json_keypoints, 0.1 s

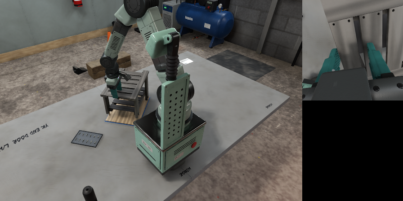R 368 50 977, 10 -12 -99, 61 -77 16, 54. Camera -491 473 1644, 63 -48 -61, -62 -79 -2
{"arm": {"points": [355.8, 65.0, 1095.3, 344.9, 78.9, 971.0, 390.4, 21.6, 982.6]}}

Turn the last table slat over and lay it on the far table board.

{"arm": {"points": [355.5, 66.0, 1098.3, 344.6, 79.9, 974.0, 390.1, 22.6, 985.7]}}
